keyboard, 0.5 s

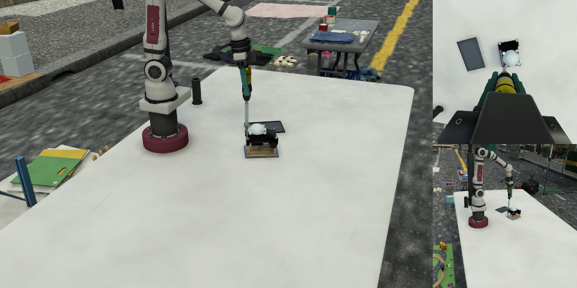R 86 552 1408, 15 99 -4, -26 0 -97, 31. Camera 1535, -2 47 88, 100 4 0

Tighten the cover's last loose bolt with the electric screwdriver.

> d6 r11 s1 x30
